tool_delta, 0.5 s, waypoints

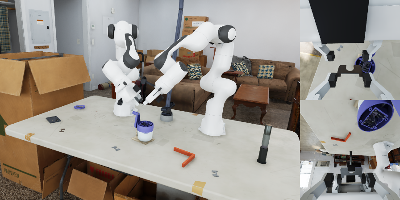R -47 388 1268, 69 71 -16, 22 0 98, 62. L -1 382 1261, -66 74 14, 23 2 97, 49. Camera 662, 1 28 96, 100 -4 0

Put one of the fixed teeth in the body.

R548505418500517500500 L472550542489443532489
